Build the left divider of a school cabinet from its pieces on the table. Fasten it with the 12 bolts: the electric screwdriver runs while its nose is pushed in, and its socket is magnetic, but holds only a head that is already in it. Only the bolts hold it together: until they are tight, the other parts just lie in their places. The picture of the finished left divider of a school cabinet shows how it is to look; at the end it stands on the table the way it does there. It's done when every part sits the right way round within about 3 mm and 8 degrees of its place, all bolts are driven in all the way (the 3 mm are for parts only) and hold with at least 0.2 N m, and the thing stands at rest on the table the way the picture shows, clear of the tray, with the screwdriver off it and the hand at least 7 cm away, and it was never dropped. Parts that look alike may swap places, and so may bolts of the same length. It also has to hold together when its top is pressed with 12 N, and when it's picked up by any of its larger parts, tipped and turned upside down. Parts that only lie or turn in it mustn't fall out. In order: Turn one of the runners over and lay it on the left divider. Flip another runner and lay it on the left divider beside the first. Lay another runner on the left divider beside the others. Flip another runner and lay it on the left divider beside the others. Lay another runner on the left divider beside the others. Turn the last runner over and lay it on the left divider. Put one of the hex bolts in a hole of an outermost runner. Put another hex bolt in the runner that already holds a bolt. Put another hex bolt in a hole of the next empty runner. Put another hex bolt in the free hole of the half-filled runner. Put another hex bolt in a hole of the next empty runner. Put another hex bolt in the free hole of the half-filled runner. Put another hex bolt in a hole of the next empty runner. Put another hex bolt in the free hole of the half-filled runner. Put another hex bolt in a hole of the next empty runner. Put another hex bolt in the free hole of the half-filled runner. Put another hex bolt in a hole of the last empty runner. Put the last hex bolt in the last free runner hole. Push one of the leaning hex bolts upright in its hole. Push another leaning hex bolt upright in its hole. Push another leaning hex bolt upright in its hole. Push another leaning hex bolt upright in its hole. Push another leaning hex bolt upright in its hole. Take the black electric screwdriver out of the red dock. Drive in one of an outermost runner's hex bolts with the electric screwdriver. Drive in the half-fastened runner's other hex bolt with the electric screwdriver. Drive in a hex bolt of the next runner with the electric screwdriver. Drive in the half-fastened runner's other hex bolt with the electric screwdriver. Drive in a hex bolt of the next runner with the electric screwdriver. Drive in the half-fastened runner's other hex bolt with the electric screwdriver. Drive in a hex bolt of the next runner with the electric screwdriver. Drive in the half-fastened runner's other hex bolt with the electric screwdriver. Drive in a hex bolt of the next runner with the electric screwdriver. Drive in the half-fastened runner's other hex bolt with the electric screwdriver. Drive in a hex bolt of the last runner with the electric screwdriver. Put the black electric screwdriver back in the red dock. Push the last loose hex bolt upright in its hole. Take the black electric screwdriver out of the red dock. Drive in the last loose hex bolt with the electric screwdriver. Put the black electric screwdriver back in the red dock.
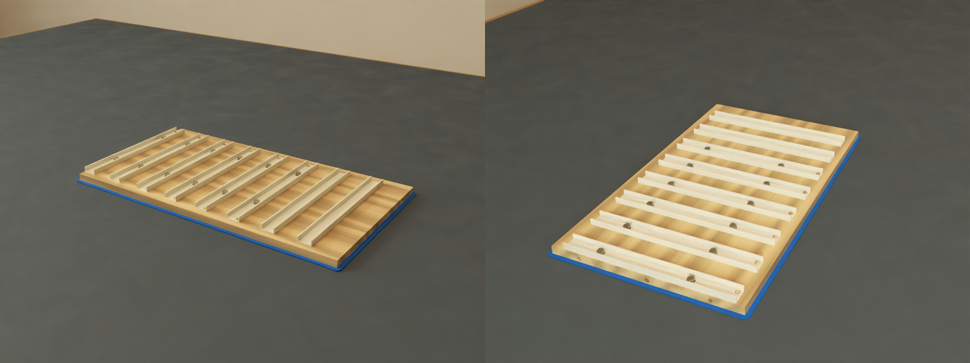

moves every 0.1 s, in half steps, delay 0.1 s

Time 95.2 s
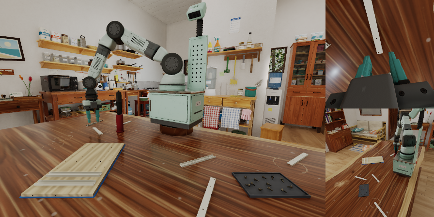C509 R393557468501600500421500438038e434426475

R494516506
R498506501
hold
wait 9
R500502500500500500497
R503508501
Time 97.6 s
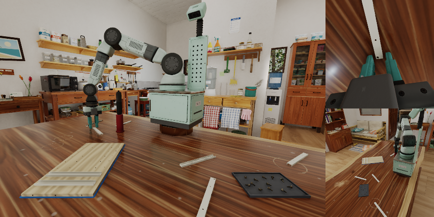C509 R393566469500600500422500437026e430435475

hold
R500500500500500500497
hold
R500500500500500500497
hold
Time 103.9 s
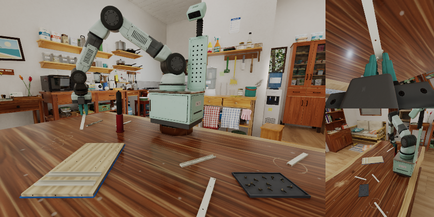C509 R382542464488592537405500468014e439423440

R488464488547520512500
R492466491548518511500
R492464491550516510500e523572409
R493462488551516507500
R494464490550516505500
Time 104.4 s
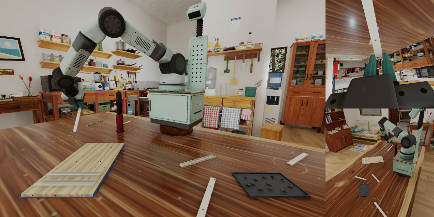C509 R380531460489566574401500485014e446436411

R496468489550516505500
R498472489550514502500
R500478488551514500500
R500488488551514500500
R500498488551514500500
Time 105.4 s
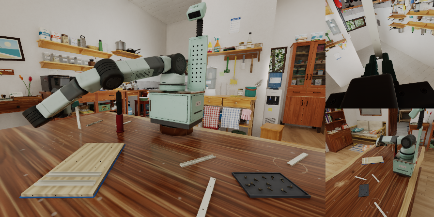C509 R379525452509487599400499509014e442489407

R501512502
R501508497497502499500
R500506488486500499500
R496508477473500502500
R496512465460500503500
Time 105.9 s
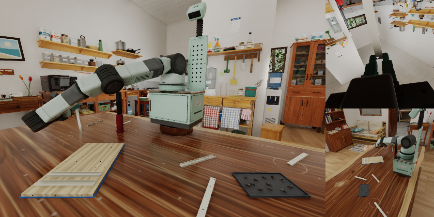C509 R379528451510490599400500510015e441494411

R495520461451500504508
R495524456448500506500
R495528461448500506500
R496532463448500506500
R496534463448500506500
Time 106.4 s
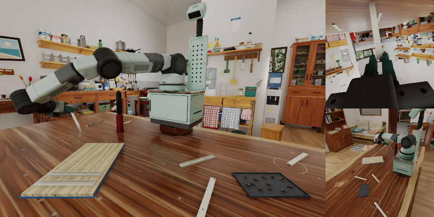C509 R377534439509539592400500510015e441474406

R496538465449500505500
R496540470449500505500
R498542473449502505500
R498546473448500506500
R499550475448500506500e494446525
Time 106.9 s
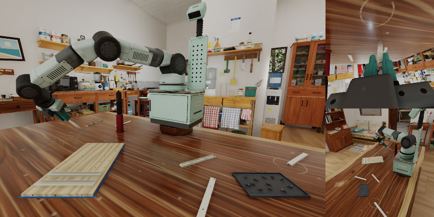C509 R377545430507577564401500510015e440457410

R499552479448500506500
R498554485449500505500
R497550488452500506500
R499544491456500505500
R499538494461500505500
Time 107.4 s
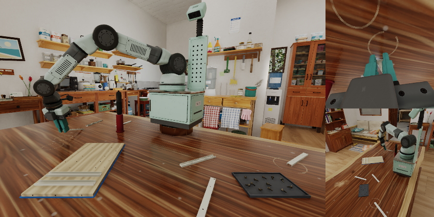C509 R376559426503597524401500510015e435447422

R498536497464500503500
R499530498472500503500
R499522498480500502500
R499512498487500501500
R500506500
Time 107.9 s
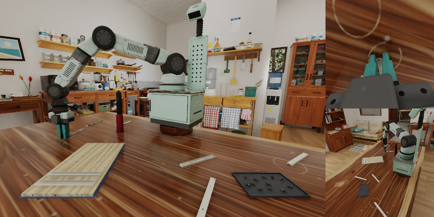C509 R376566425500600501401500510015e429447435

hold
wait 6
R500502500500500500490
R502498499
R505490492500504500500
R513478478500512500500
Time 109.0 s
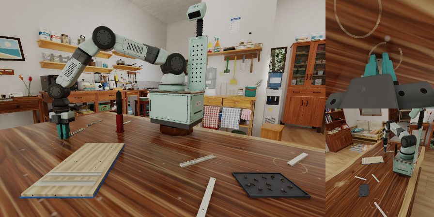C509 R376566425500600500401500511014e429446436

R521470464502520499500
R530468449502532499500
R538468431500544500500
R542474423500548500500
R546480414500550500500
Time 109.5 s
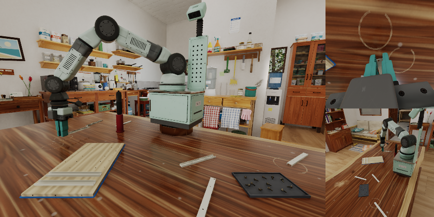C509 R385557409500600500410500543014e438438423

R548486413500552500500
R548490413502552499500
R551494414502552499500
R550498416500552500500
R548502417498552501500
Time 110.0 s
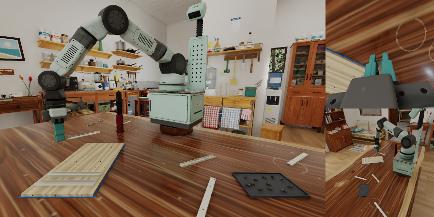C509 R397555388500600501437500577014e448436408

R546504417500552500500
R546504414500552500500
R546506417500552500500e553526445
R542512426500546500500
R537520433497540499500
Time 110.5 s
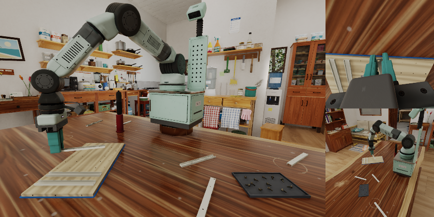C509 R411557364500600501484499599014e465443390

R527524451498530501500
R520524467500518500500
R510518482500510500500
R502514496
hold
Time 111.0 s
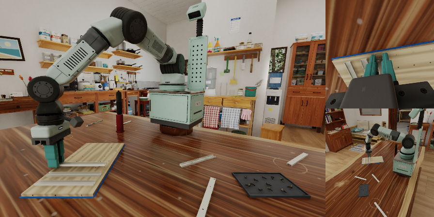C509 R415562356500600500500500600014e468449386

hold
R500500500
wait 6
R498504501
R499506503
hold
R500502500
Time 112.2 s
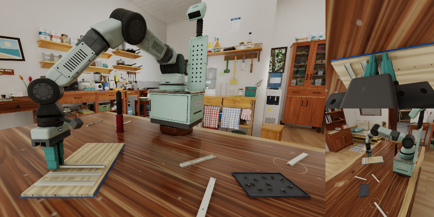C509 R415563356500600500500500600014e468450386

R500502500
R500504500
R500504500
R500504500
hold
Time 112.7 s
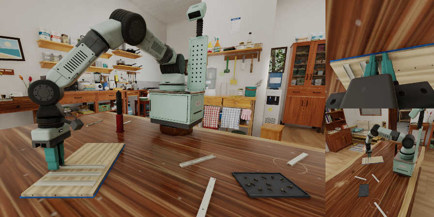C509 R415564356500600500500500600014e468450386

R500502500
R500504500
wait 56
R500502500500500500514
R500502500500500500513
hold
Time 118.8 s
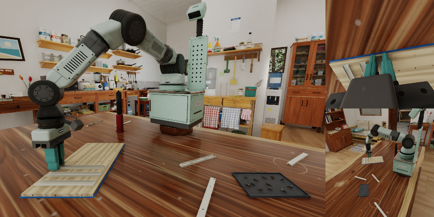C509 R415564356500600500500500600015e468450386

hold
R500498500
R500492500
R508482498500498500500
R525470494500494500500
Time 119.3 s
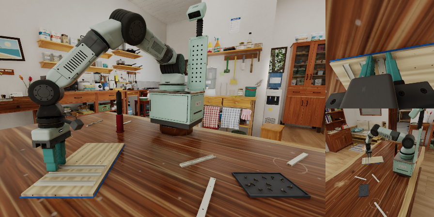C509 R415563356500600500500500600027e468450386

R545464489500488500512
R563464485500482500500
R581464479500476500500
R594462478500474500500
R599468478500472500500e570454493
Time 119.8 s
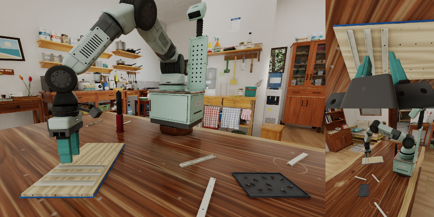C509 R434553352500600500482500598039e480435385

R599474475500472500500
R599480475502472499500
R599482478502472499500
R602486476500472500500
R602488476500472500500
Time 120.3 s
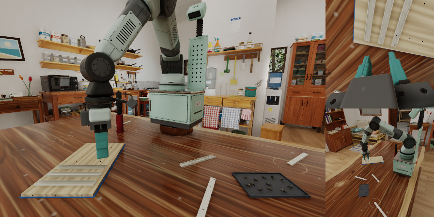C509 R459547346500600500459500591039e495428384

R599490475500470500500
R598492476502470499500
R604492475502470499500
R604494475500472500500
R606498474500472500500
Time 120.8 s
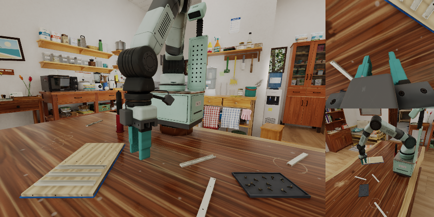C509 R489545339500600500433500575039e514423385

R600502477500472500500
R602504479500472500500
R603508478500472500500
R595512480500474500500
R584514485499476498500
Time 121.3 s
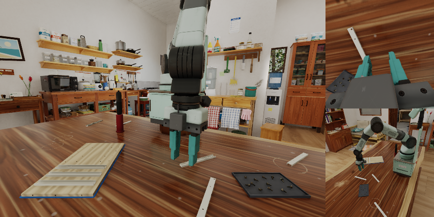C509 R516546333499600500416499555039e529426385

R566512486499480498500
R543508490500488500500
R526504493500494500500
hold
R500500500
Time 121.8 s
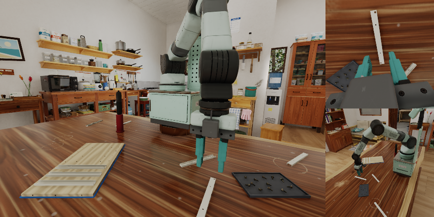C509 R527548331500600500411500546039e534428385

hold
R500500500
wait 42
R501500502500500500497
R505506509
R512514516
R519528528500502500497e520506502
R524538539500504500500
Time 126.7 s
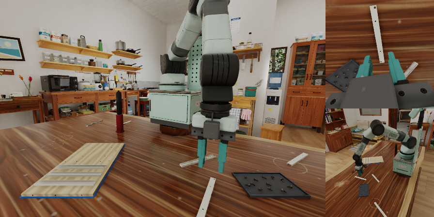C509 R530551335500600500411500547033e536429385

R525546546500504500497
R525550546500504500500
R518544534500502500497
R511536522
R504524511
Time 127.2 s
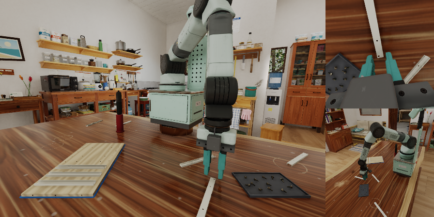C509 R535563345500600500413500549027e539433384

R502512503
R500506500
R500506500
hold
R502504499
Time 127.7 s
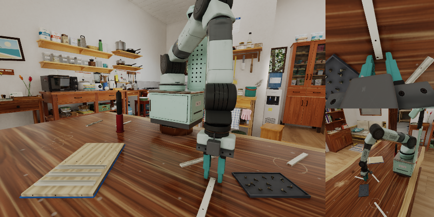C509 R535566345500600500413500549027e539435383

R502502499500502500497
hold
R500500500500500500500
hold
R500500500500500500497
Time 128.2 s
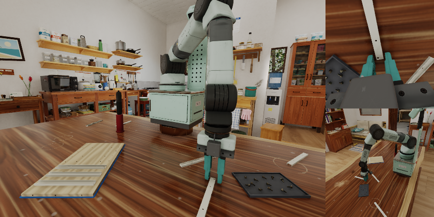C509 R535566345500600500413500549024e539435383

hold
R500498500500500500497
hold
R500500500500500500497
hold
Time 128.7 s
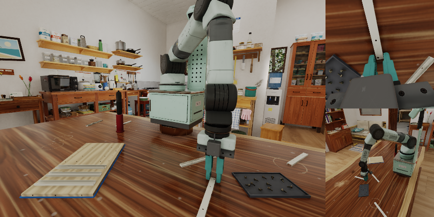C509 R535566345500600500413500549015e539435383

R500500500500500500497
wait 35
R498492501
R498482501502502499500
R492466498503508498500
R482454497507516496500
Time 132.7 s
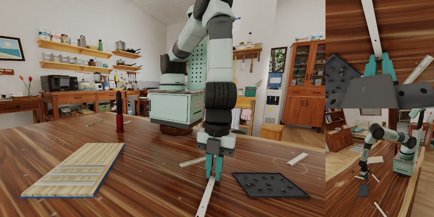C509 R535563345501600501414500550014e539432384

R473440493511524491500
R464434491518530487500
R459438494524534481500
R461448500527534475500
R462458502528534469500
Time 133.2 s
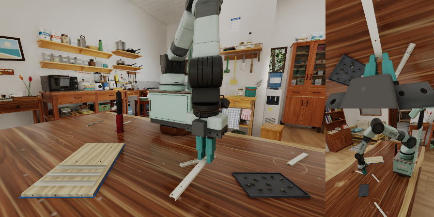C509 R526547344514598514429500571014e525425384

R467462503528530465500
R473464505527526463500
R477464504526524461500
R480464505525524460500
R480462505523524456500
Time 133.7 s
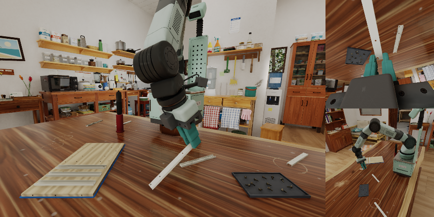C509 R518536345551581529451500587014e504431381

R483462503520520455500e432534496
R483462503519520454500
R484464505518520452500
R484468505516518453500
R484476505516516453500
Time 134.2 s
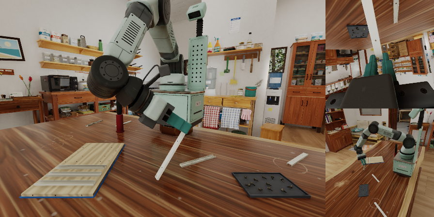C509 R514527346581551528467500594014e488438381

R484486505515516451500
R484496505511518449500
R484502505510518450500e436578513
R485510507508514455500e432582522
R485516507507512461500e435582527
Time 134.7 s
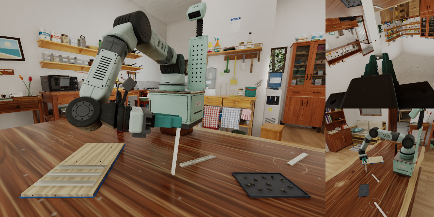C509 R509524347599502517483500599014e468460384

R487518505504508472500e452568524
R491514505503506482500
R497510502501504490500e483528510
R496508500500502500500
R489506497498500513500
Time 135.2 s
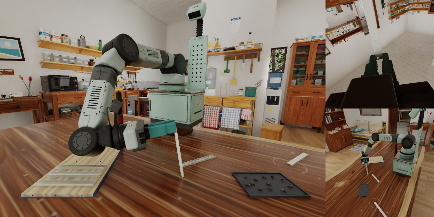C509 R507527348598483511489500599014e460471388

R479506496498500524500
R468512498497500537500
R458518497496500547500
R458522497495498550500
R460526496493498551500
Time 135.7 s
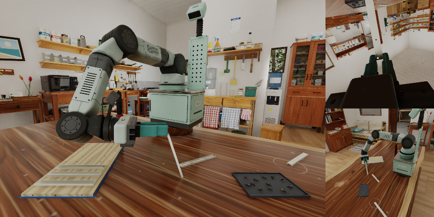C509 R499530347599513511489500599015e461458389

R463530497494500552500
R464532498496500551500
R468536498495500550500
R470542497495500550500
R474546495494500552500
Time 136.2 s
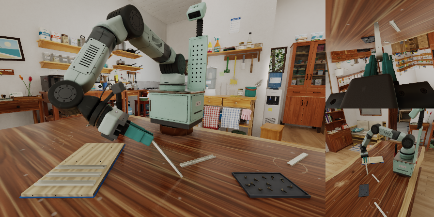C509 R489539346582557509489500599015e468443388

R474546495494500552500
R476546496496500551500
R479548496496500551500
R485550498493500551500
R486550499495500550500
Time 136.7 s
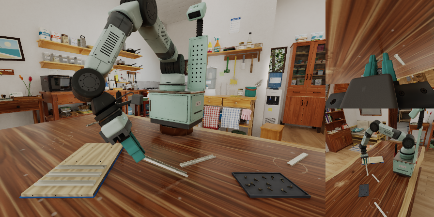C509 R483551345550586506489500599015e480436385

R488544500496500547500
R490540499495500543500
R493536500496500535500
R497532499499500529500
R500524500499500522500
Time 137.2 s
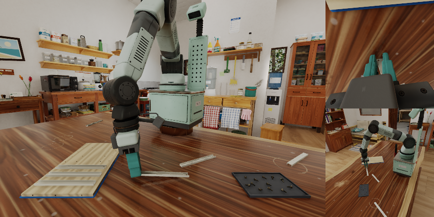C509 R480562345512599501489500599015e497435380

R500516500498500515500
hold
R503506501499500503500
hold
R503504501
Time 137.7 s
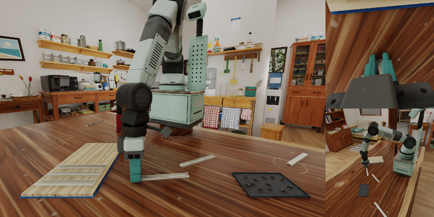C509 R480566345500600500489500599015e504437378

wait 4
R503504501502500499493
R500500500502500499493
R498494501500500500493
R486484504
R471472510
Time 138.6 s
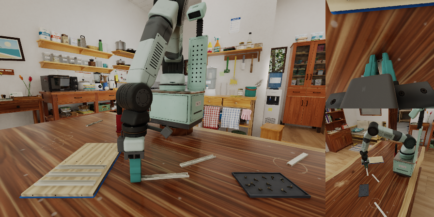C509 R479565345499600500489500599014e504436379

R450468518499502498500
R433470524499504498500
R418476531502504499500
R410482533503504501500
R406488533500504500500
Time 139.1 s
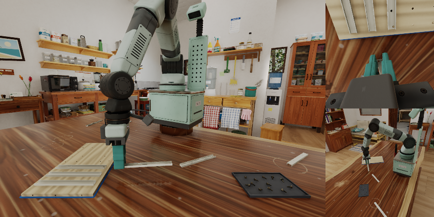C509 R462557351500600500492500600014e492431384

R406490531500506500500
R405492529
R405494529500504500500
R407498528498506501500
R403502528
